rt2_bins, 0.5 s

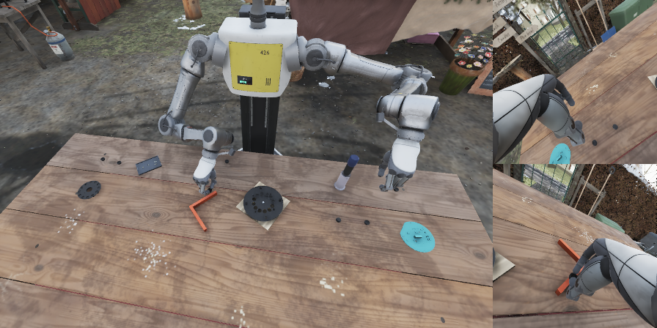R 555 -132 55, 13 7 -99, 92 -39 9, 3, tips 18 38 122, 18 65 124, 7 49 68, -11 47 60. L 570 468 269, 3 -7 -100, -99 11 -4, 21, tips 15 -24 123, 17 -76 124, 7 -47 80, -10 -44 71. Base. Camera 1037 129 870, -62 -12 -78, -17 99 -2

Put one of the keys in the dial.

0 144 204 129 128 128 143 255 128 128 128 128 128 128 128 128 128 128 128 128 136 164 43 119 123 114 212 129 125 126 128 126 129 128 128 128 128 128 128 128 128 128
